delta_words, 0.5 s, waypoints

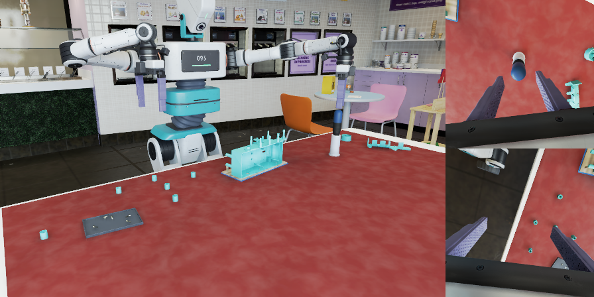R -266 203 1189, 0 100 0, 71 0 -71, 128. L 505 232 1376, 0 100 0, 43 0 90, 64. Base. Camera 462, 0 30 95, 100 1 0

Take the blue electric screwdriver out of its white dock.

R right 0 L left 5 down 107 near 1
